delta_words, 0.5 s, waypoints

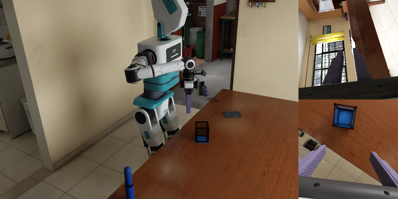R 188 701 1434, 0 100 0, -9 0 -100, 110. L 429 924 2096, 19 0 -98, 0 100 0, 24. Base. Camera 1700, -2 41 91, 100 5 0

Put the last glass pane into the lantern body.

R right 0 L right 3 down 16 near 23 ccw 1 B500500500
